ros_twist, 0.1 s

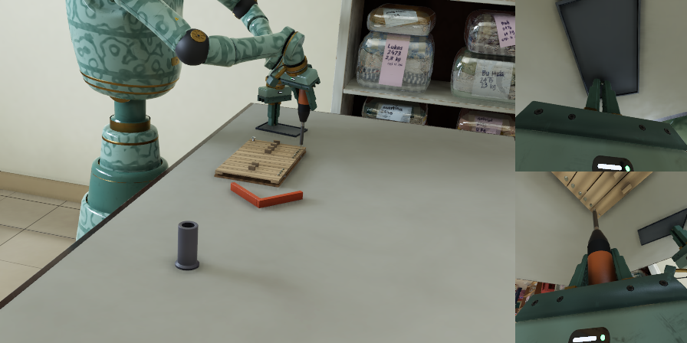R 553 22 156, 23 41 -88, -87 49 0, 37. L 397 267 17, 0 0 -100, -60 -80 0, 7. Base. Camera 902 -1881 643, -23 91 -34, 96 27 6

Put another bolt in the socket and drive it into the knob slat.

right_twist: {linear: {x: 0.000, y: 0.000, z: 0.000}, angular: {x: 0.00, y: 0.00, z: 0.00}}
right_gripper: {position: 0.000}
left_twist: {linear: {x: 0.000, y: 0.000, z: 0.000}, angular: {x: 0.00, y: 0.00, z: 0.00}}
left_gripper: {position: 0.011}
cmd_vel: {linear: {x: 0.000, y: 0.000}, angular: {z: 0.00}}
